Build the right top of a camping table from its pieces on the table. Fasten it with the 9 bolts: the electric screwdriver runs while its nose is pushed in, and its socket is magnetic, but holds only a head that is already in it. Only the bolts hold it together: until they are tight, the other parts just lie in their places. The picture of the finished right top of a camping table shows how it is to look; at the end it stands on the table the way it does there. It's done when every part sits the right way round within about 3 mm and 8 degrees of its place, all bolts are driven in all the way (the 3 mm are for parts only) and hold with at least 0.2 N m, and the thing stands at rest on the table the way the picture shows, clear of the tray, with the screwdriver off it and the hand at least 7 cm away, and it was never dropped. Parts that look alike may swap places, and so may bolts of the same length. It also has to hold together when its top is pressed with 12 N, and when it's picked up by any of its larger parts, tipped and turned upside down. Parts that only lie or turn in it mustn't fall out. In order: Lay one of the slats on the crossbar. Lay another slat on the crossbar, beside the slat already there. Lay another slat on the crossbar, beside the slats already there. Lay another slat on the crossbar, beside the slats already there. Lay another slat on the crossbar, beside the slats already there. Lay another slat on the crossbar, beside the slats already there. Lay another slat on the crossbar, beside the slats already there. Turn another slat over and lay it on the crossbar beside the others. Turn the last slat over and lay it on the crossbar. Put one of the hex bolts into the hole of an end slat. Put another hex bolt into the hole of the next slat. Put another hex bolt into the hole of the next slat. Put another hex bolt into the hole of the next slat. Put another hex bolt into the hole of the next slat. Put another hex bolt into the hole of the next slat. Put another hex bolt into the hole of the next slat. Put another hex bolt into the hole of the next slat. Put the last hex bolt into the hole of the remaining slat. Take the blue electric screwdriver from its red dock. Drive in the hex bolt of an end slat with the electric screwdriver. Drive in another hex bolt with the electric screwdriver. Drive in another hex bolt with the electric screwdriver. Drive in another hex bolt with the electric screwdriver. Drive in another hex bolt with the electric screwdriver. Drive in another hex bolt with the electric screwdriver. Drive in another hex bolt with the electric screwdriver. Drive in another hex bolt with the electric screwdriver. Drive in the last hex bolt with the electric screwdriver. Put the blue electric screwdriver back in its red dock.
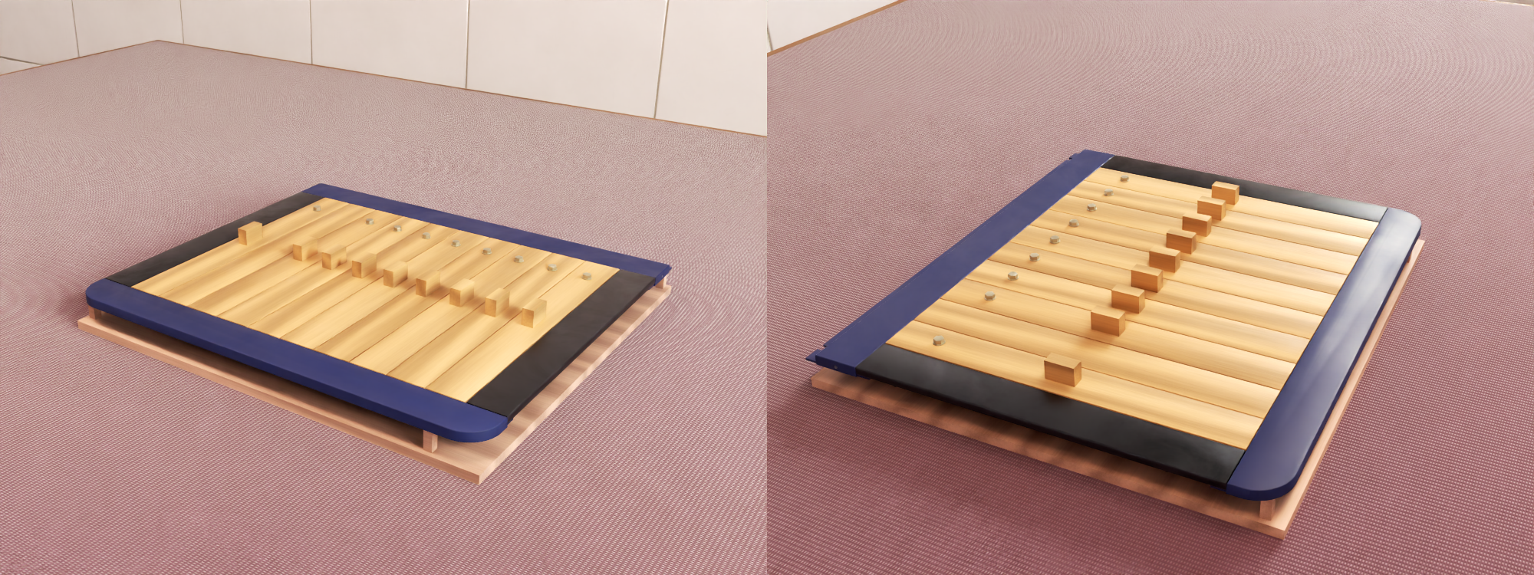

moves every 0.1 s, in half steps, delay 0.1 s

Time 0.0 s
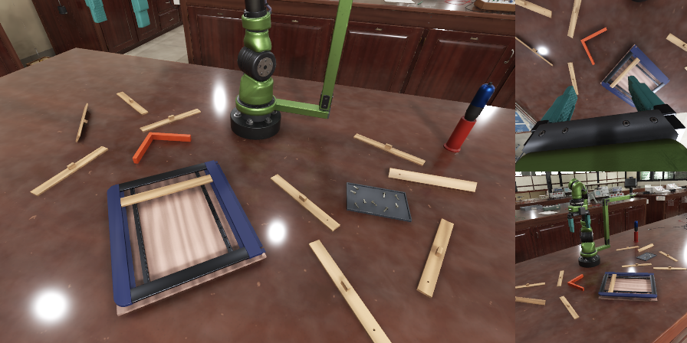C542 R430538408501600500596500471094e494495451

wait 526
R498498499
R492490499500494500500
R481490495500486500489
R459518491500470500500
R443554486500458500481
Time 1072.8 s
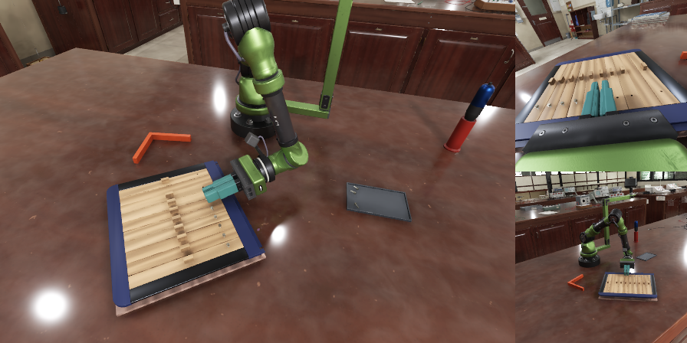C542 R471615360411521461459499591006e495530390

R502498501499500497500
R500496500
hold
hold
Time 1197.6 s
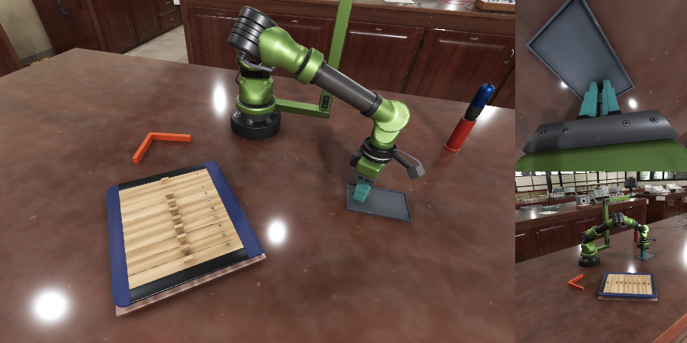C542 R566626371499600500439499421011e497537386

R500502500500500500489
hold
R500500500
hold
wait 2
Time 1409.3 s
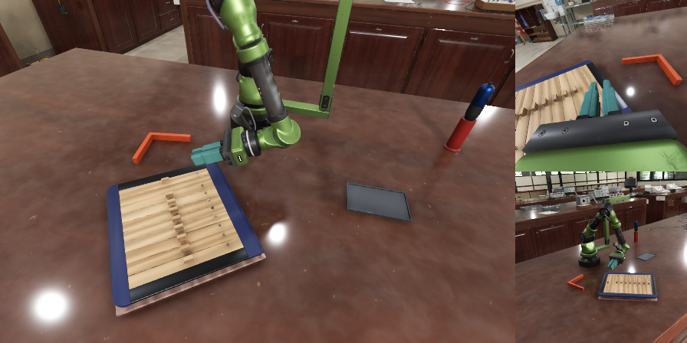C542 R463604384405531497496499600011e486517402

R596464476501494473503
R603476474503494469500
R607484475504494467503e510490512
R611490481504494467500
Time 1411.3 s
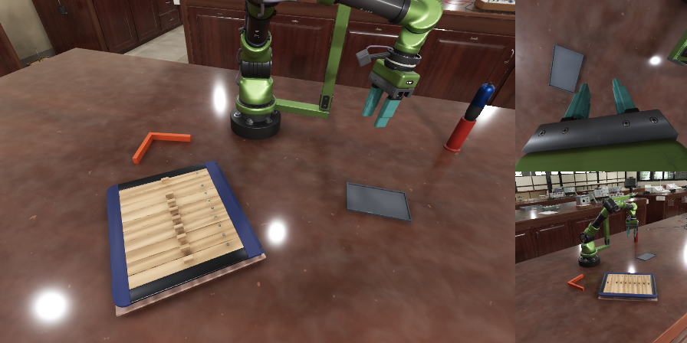C542 R575587400491600499471498596042e504517401

R618492533510496467503e551536476
R614492533510496467500
R612492533510494467503
R611494534510494467500e551540483
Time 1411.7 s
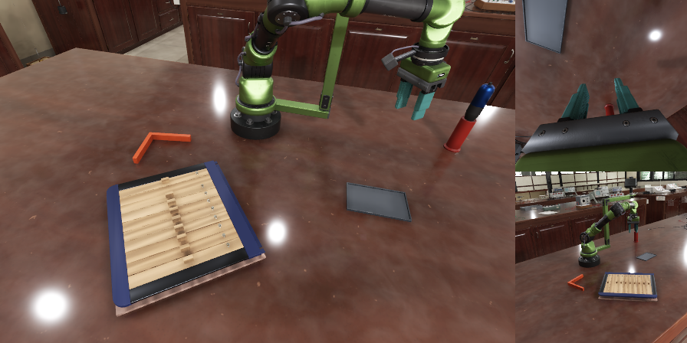C542 R599585408514599506467499594048e514524396

R611494534510496467503
R612492537512496468500
R609490534511494470500e559544496
R603492532510494472500
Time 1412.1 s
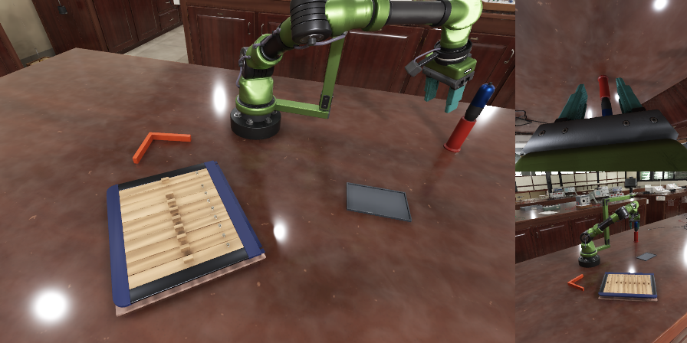C542 R623582415535592515463499593054e526532394

R588492526509496476504
R566496518507498481500
R541498509505500487500
R518502502
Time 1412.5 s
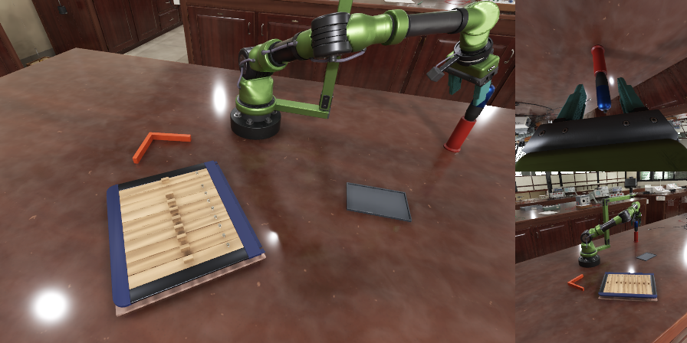C542 R641580421550584523459500591058e537539395

hold
hold
hold
R500500500
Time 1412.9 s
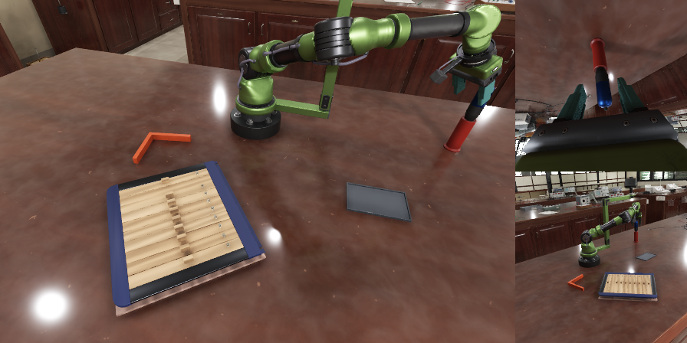C542 R644580422552582523459500591058e538540395

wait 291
R509502503
R526508512
R542516518500500500503
R556522523e554526526
R559534524500500500495
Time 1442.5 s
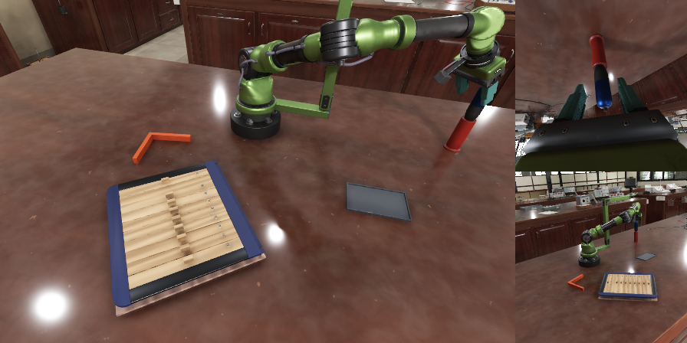C542 R649582424552582523459500591058e543541398

R554544522
R541546517498500499491
R527538512
R514524507501500498500
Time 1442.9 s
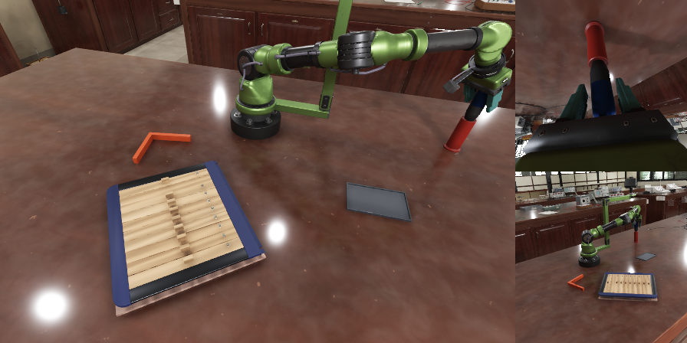C542 R660590428552582523459500591052e553548404

R506510502
hold
hold
R500498500500500500460
R500500500500500500460
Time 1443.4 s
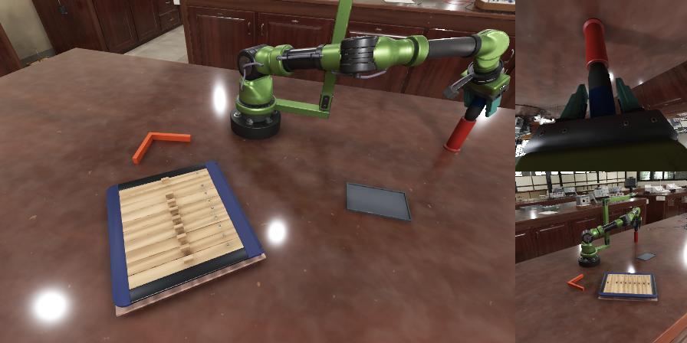C542 R661593429552582524459500591052e555550405

R500500500500500500460
R500500500500500500460
R500500500500500500490
R500500500500500500490
R500500500500500500490
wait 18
R500484500
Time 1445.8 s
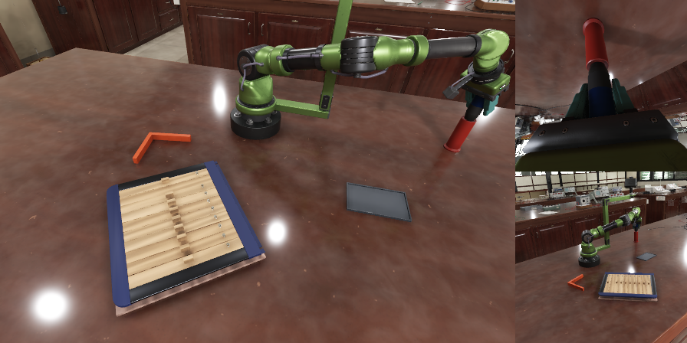C542 R661593429552582524459500591040e555550405

R500464500
R500442500
R500430500
R500424494505500498500e500480513
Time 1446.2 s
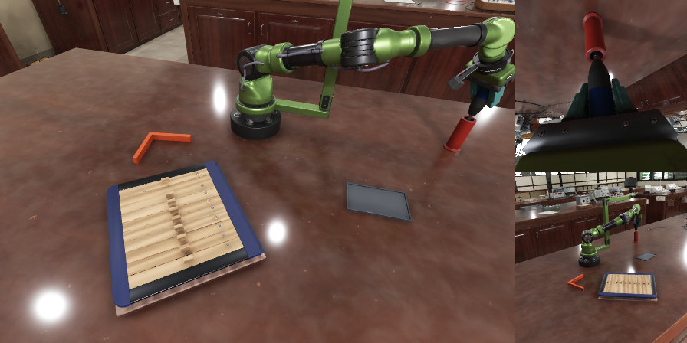C542 R661585429552582524459500591040e555547406

R499426487511500498500
R495430479515500495500
R493432478517500494500
R486448463512500496500
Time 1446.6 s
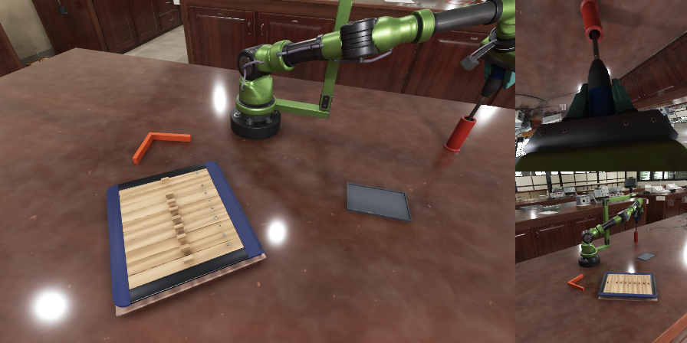C542 R661570427554578530459493591040e555543408

R480468450507500498500
R475486446
R474496450
R481498465
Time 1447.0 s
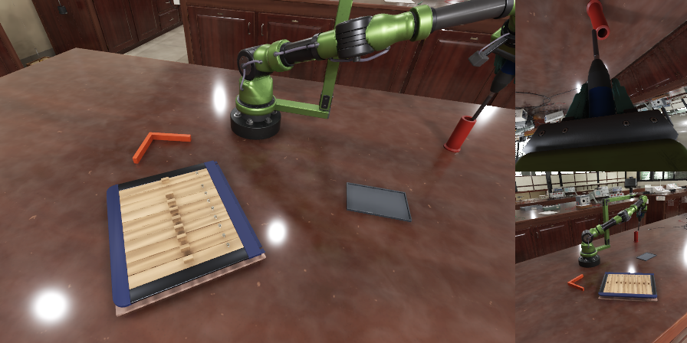C542 R657564417555576534459489590040e551542405

hold
hold
R500500500
hold
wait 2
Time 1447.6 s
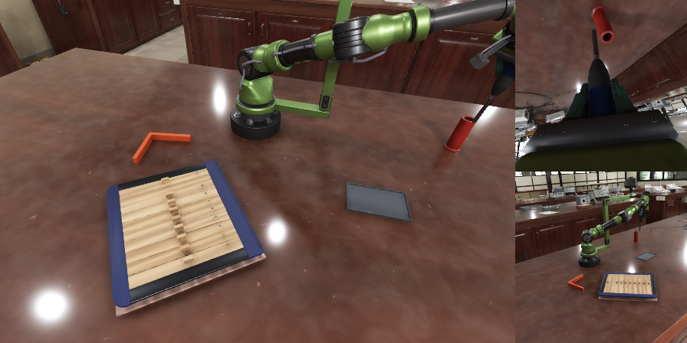C542 R655564414555576534459489590040e549541403

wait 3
R495498496
R488498487
R479500475500498500500
R470500466500494500500
R459502455497494501500
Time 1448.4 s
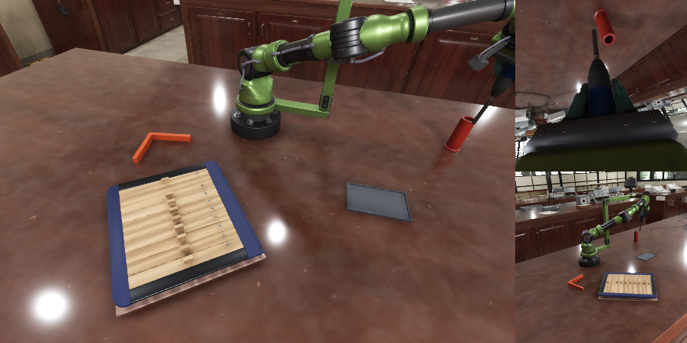C542 R653564411555576534458490590040e547541401

R449504447497494501500e457488473
R439506439497494501500
R427510431499492502500e438482471
R416512427499492502500e429478474
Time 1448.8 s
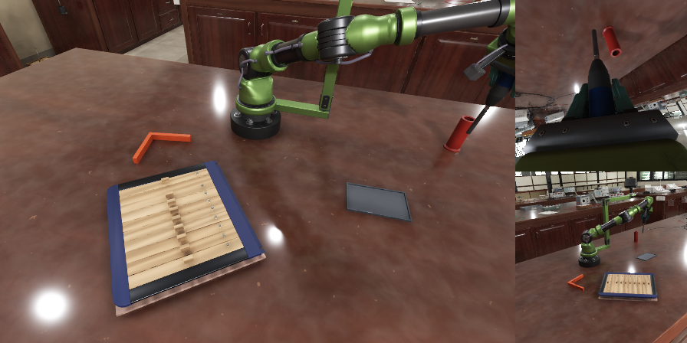C542 R642565400553577536454491588040e538540395

R404514420497494501500e422476475
R392516418497494501500e413476481
R380520415497494501500e409472488
R367522417497496501500e404466499
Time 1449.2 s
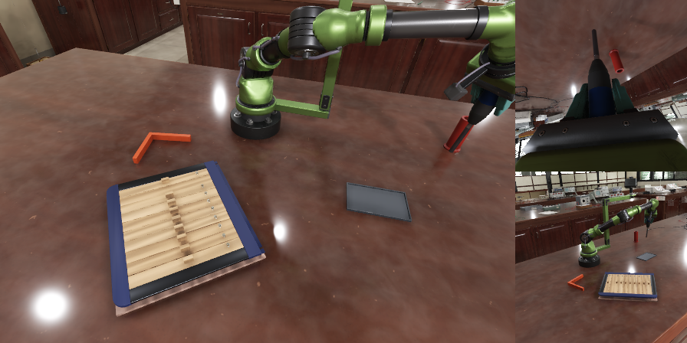C542 R622568383551577537450492586040e521535390

R352520420497498501500e402460511
R340520426497500501500e402456524
R328518435497502503500e408452536
R318516446497504503500e415446552
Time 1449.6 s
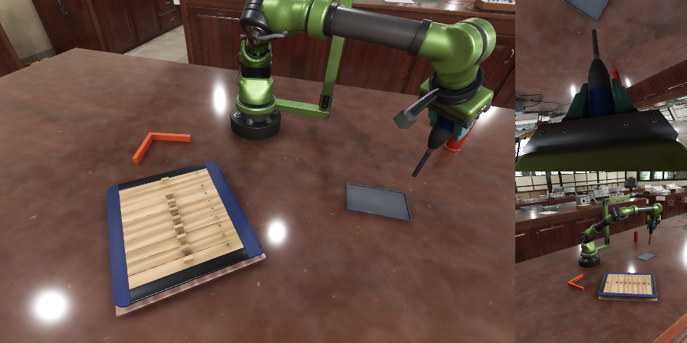C542 R592573367551578536449493586040e500527392

R307512457497508501500e424440568
R297508472497514501500e438438582
R293502490497518503500e456436590
R300498510497522503500e476440594
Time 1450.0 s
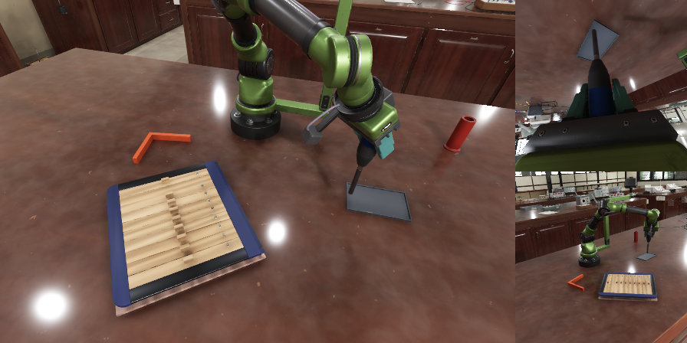C542 R552576357553579531455495589040e483515406

R313492527497524503500e495448590
R332488540499526504500e506456581
R350484547499528504500e514464573
R367482554499530502500
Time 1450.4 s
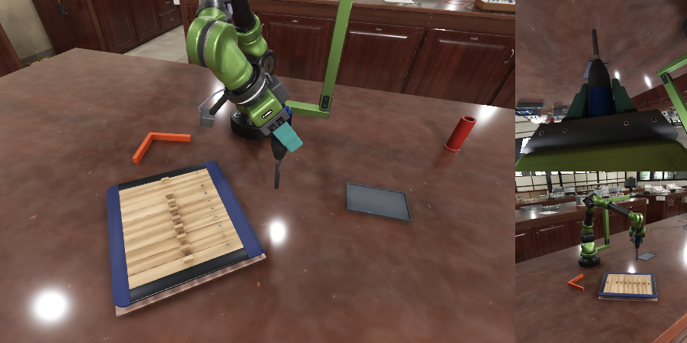C542 R512575362557580519472497596040e481504425

R382478559499530502500e521476559
R399478561499530502500
R415478558499530504500
R424480555499528504500
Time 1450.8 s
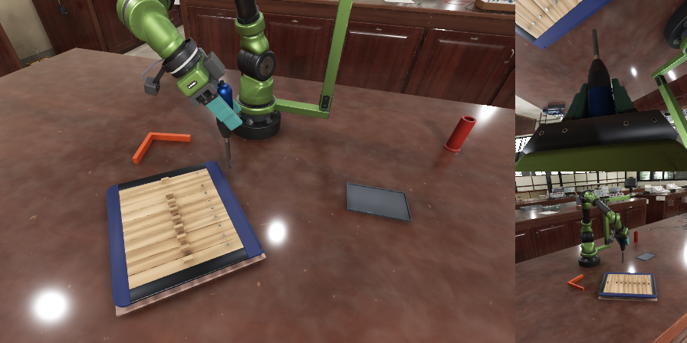C542 R487571374559581505494499600040e485499438

R439480550499524502500
R456484539500520500500
R473488526502514501500
R486492514
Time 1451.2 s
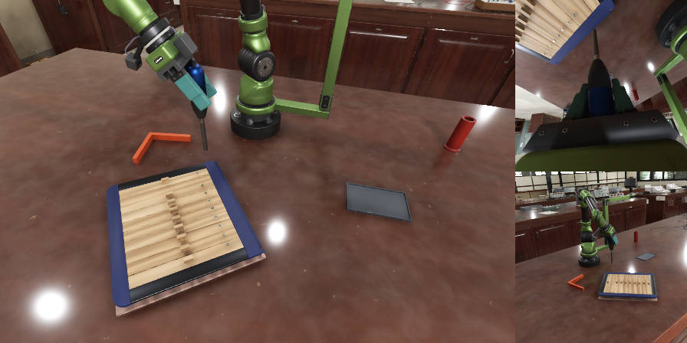C542 R474567384558581493513500599040e489497445

hold
hold
hold
hold
hold
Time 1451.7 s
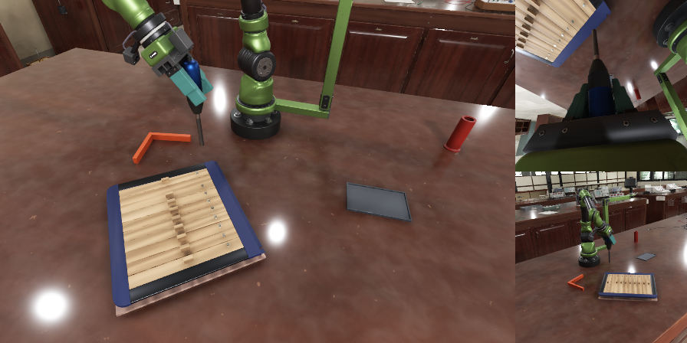C542 R473567386557582492515499599040e489496446

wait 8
R497500501
R493512502
R488526504
R481540506
R476548508
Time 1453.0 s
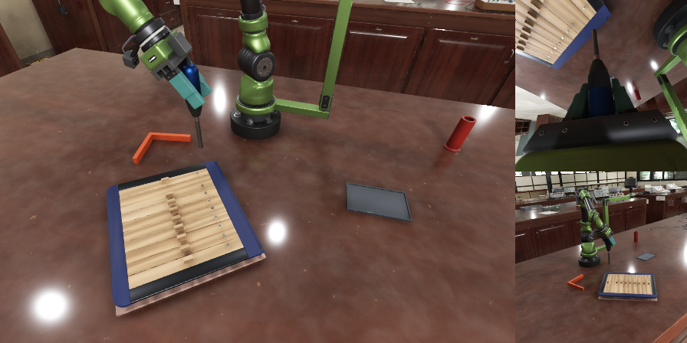C542 R471569386557582492515499599040e488497445

R478552507
R484552503
R491542501
R497528503
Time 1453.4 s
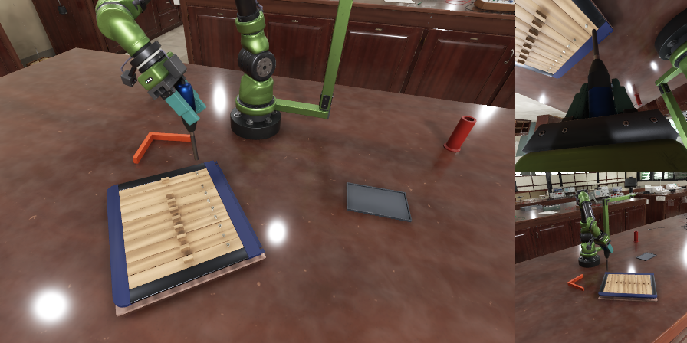C542 R467580387558581492515499599040e482498442

R499512502
hold
hold
hold
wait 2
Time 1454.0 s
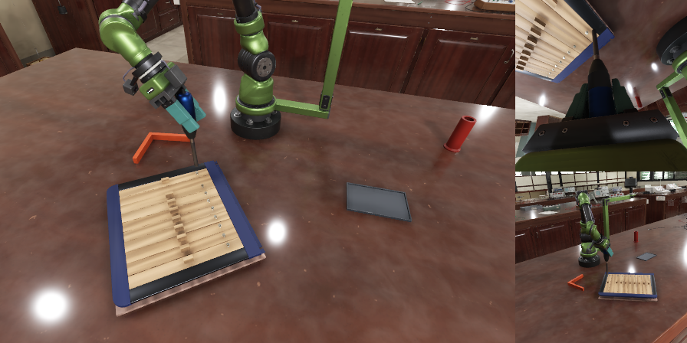C542 R467584387557582492515499599040e481499441

R500500500
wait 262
R500498496
R502498484
R505500476
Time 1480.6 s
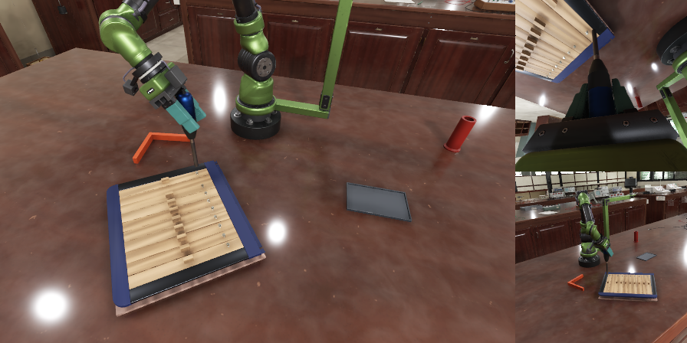C542 R467584387557582492516499599040e481499441

R505504476
R502506484
R501506492
R501506498
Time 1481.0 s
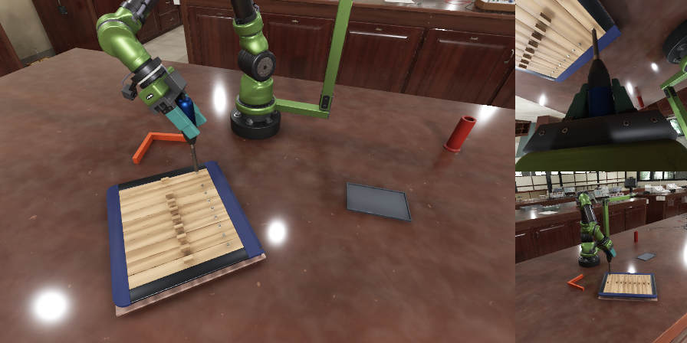C542 R468585383557582492515499599040e479500439

R500506500
R499508502
R499510502
R499510502
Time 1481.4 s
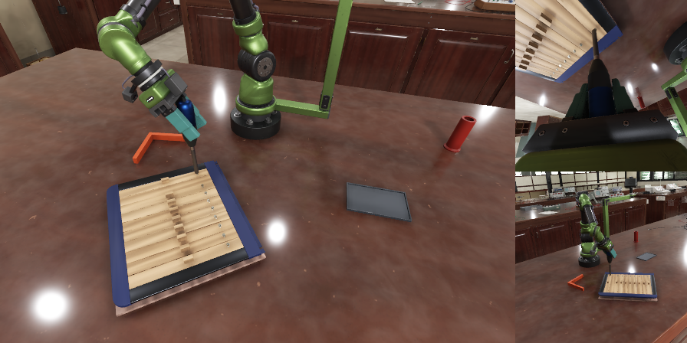C542 R468586382557582492515499599040e478500438

hold
R502506501498500499500
R504500501
R503496503
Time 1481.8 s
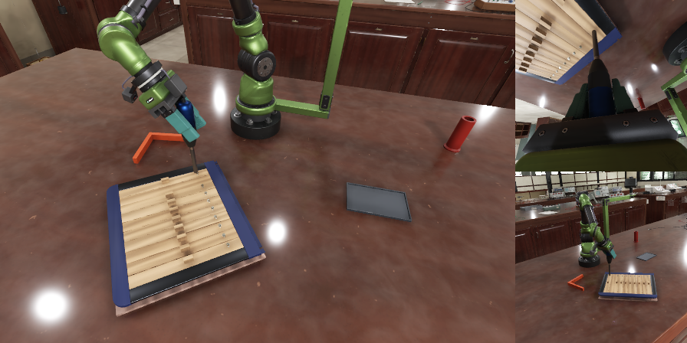C542 R467587383557582492516499599040e479500439

R503496503
R504498501
R502498501
hold
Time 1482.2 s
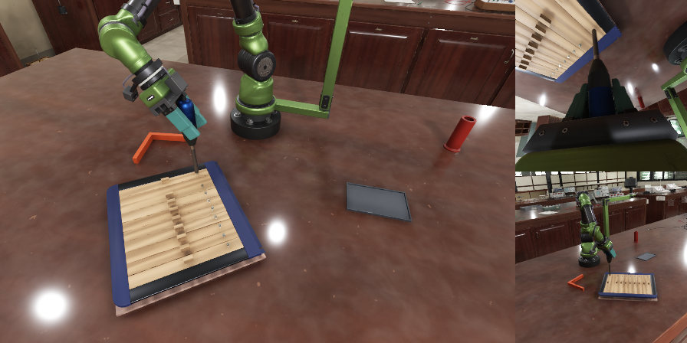C542 R468586383557582491516499599040e479500439

R499502502
R500504500
R500506500
R500508500
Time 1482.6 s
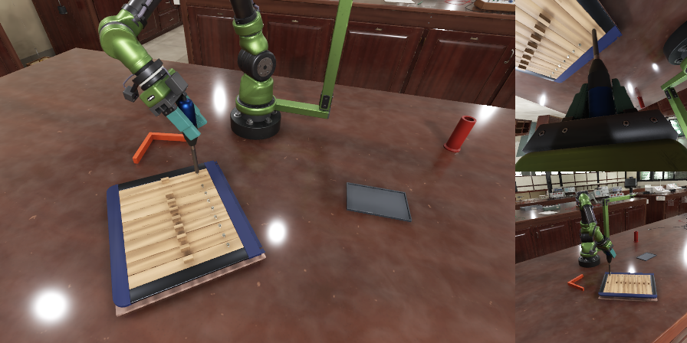C542 R468586383557581491516499599040e479500439

R500510500
R500510500
hold
R500506500
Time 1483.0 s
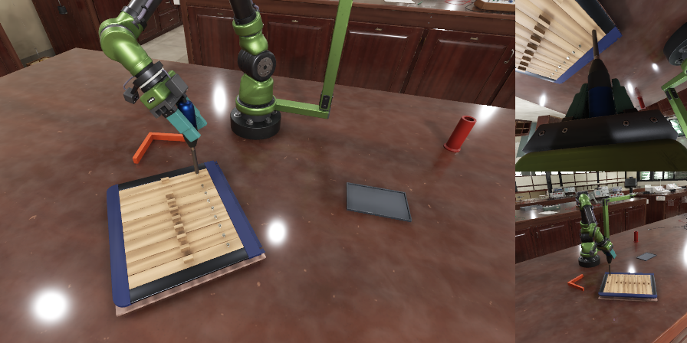C542 R468587383557582492516499599040e478500439

hold
R500508500
hold
hold
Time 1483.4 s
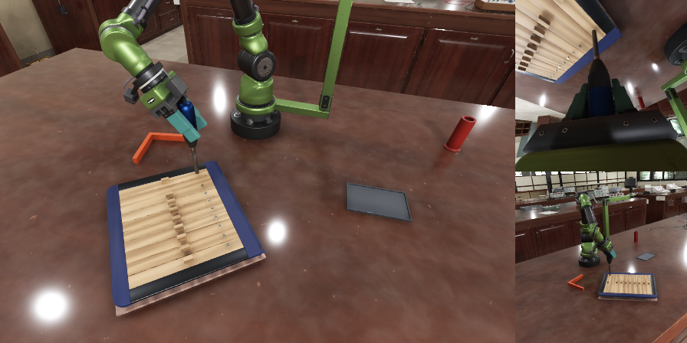C542 R468587383557581492516499599040e478500438

hold
R502506501
hold
R500506500
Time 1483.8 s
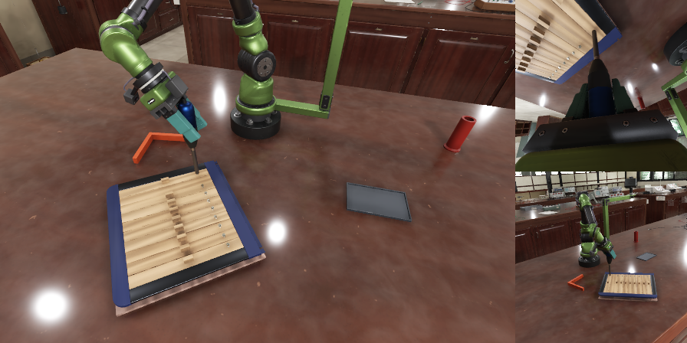C542 R468588383557582492516499599040e478500438

hold
hold
R502506501
hold
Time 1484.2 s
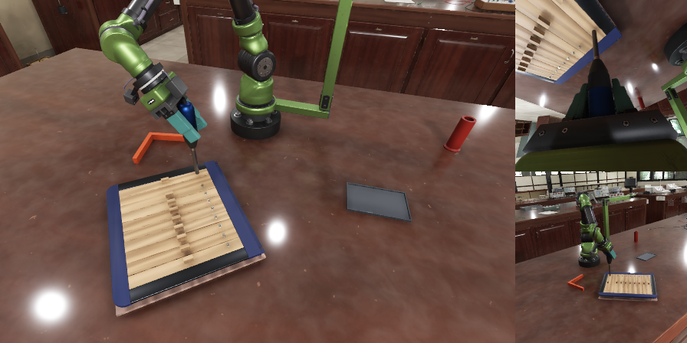C542 R468588383557581492516499599040e478500438

R502506501
R500508500
hold
hold
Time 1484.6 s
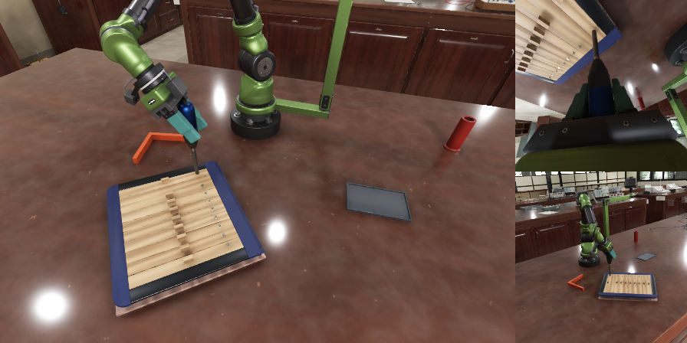C542 R468588383557582492516499599040e478500438

hold
R500508500
hold
hold
